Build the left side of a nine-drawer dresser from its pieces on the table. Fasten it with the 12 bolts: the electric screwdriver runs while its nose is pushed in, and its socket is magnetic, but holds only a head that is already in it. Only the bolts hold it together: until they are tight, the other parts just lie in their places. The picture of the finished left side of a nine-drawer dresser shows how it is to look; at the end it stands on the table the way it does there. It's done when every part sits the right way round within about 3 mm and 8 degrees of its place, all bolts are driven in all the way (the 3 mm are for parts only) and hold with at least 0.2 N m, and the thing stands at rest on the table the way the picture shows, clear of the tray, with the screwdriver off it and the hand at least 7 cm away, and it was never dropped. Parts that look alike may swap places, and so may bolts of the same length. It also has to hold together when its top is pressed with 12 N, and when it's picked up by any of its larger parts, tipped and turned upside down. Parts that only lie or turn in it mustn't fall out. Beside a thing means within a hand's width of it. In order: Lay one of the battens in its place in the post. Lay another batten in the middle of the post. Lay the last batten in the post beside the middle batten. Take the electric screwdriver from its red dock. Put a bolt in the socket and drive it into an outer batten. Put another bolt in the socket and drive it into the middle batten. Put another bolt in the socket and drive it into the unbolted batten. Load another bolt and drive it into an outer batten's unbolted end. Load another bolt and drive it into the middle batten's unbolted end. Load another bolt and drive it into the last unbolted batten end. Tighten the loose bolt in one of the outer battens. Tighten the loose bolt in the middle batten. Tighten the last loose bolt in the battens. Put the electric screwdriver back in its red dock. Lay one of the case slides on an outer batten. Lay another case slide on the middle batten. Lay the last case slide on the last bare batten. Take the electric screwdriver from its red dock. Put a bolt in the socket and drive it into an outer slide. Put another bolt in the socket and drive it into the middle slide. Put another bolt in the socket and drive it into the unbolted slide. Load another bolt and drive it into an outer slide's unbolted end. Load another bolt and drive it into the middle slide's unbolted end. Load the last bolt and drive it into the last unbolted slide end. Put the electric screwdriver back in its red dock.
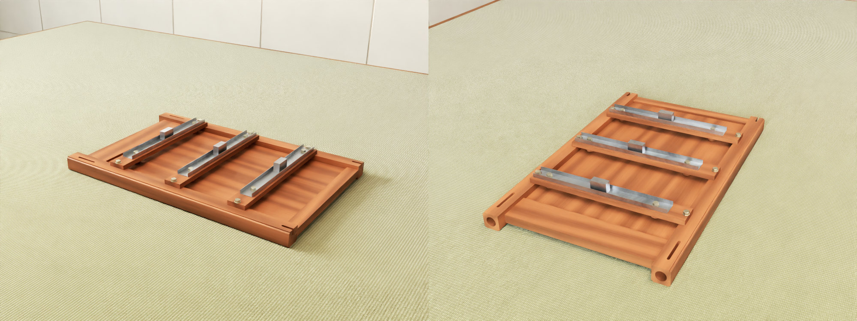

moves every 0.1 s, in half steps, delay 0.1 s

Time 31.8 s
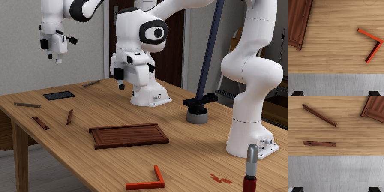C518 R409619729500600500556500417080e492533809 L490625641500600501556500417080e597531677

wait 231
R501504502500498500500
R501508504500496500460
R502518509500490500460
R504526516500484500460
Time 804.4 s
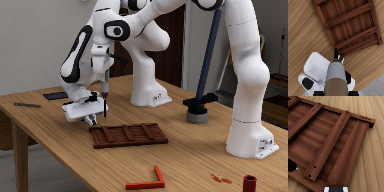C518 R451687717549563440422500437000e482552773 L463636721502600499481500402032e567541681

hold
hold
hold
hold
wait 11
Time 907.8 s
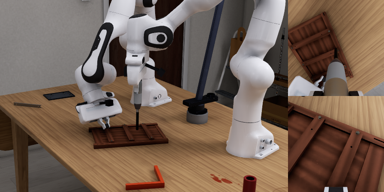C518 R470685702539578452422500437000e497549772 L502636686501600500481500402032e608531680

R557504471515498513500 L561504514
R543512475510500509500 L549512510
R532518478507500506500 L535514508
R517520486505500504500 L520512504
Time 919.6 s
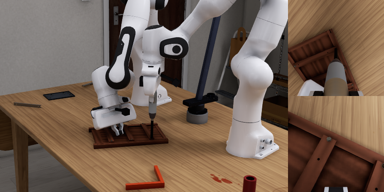C518 R481689696533585460422500437000e504553767 L514648689501600500481500402032e611531680

hold
hold
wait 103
R500502500
R500504500
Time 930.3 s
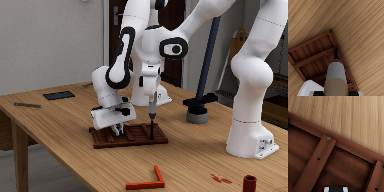C518 R481689696533585460422500437000e504553767 L514648689501600500481500402032e611531680

R500508500 L502506499
R500508500 L502504501
L502504501
R501502498 L502504501
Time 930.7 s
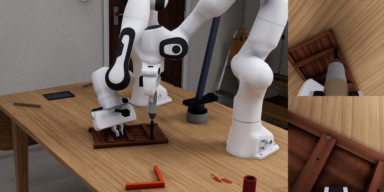C518 R481691696533585460422500437000e503554766 L514647689501600500481500402032e611531680

R501502498 L501502498
R500504500
L502502501
R502502501 L502502501
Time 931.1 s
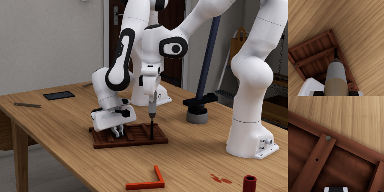C518 R481691696533585460422500437000e503554766 L514647689501600500481500402032e611531680

R502502501 L501500498
hold
R500504500 L500500500
R500506500 L499498502
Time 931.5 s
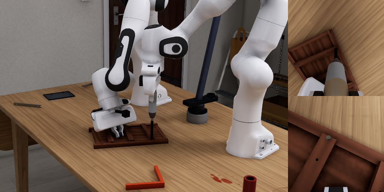C518 R481691696533585459422500437000e503554766 L514647689501600501481501402032e612531680

L500496500
R500508500 L498492499
L500486500
L500480500
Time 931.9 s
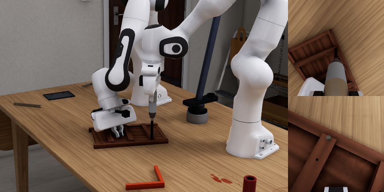C518 R481691696533585459422500437000e503554766 L514646689501600500481500402032e612531680

L500476500
L500474500
R500504500 L500476500
R500498500 L500484500
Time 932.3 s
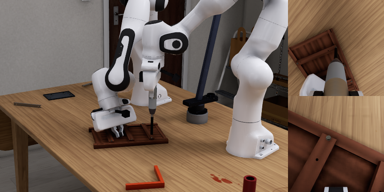C518 R481692696533585460422500437000e503554766 L514641689501600500481500402032e616531681

R499484502 L500488500
R496466505500498500534 L500486500
R486454512501498502500 L500478500e512502493
R472452525501496504500 L501464498
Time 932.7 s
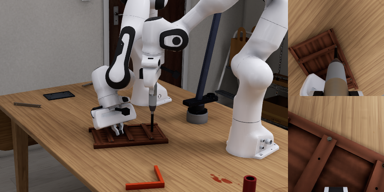C518 R480687696533586460423500437007e503550770 L514639689501600500481500402032e618532680

R458452535502494507500 L502450494
R444454548504492507500 L505440483
R433460555504490507500 L512440468
R425468563505490510500 L516444453
